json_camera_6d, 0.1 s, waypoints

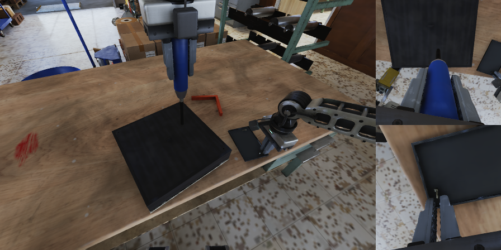R 280 87 569, 0 67 75, -26 -72 64, 7. L -16 -113 328, 0 67 74, 94 -26 24, 31. Base. Head -1 48. Camera 1273, 0 -67 -75
{"right": {"position": [0.280, 0.087, 0.569], "rotation": [-0.965, 0.196, -0.174, -0.262, -0.719, 0.643], "gripper": 0.007}, "left": {"position": [-0.016, -0.113, 0.328], "rotation": [-0.352, -0.698, 0.624, 0.936, -0.260, 0.236], "gripper": 0.031}, "base": [0.000, 0.000, 0.000], "head": [-0.014, 0.842]}

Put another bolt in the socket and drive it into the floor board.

{"right": {"position": [0.279, 0.091, 0.575], "rotation": [-0.963, 0.200, -0.181, -0.270, -0.716, 0.644], "gripper": 0.008}, "left": {"position": [-0.017, -0.114, 0.328], "rotation": [-0.349, -0.697, 0.626, 0.937, -0.257, 0.236], "gripper": 0.000}, "base": [0.000, 0.000, 0.000], "head": [-0.027, 0.843]}
